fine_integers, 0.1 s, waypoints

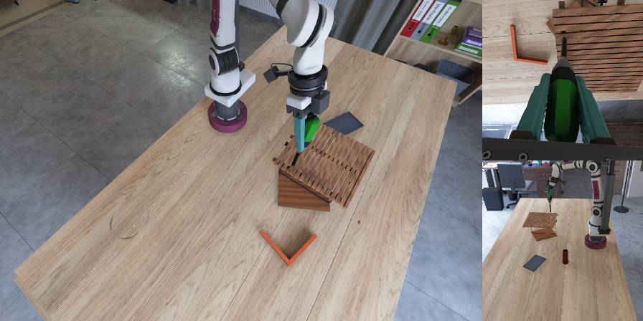R 369 -159 313, 28 -5 -96, 18 98 0, 31. Camera 410 -489 725, -28 41 -87, 82 57 0
36860,-15939,31314,2515,28387,-326,3069

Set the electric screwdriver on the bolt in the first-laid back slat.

36861,-15998,31997,2510,28374,-337,2069
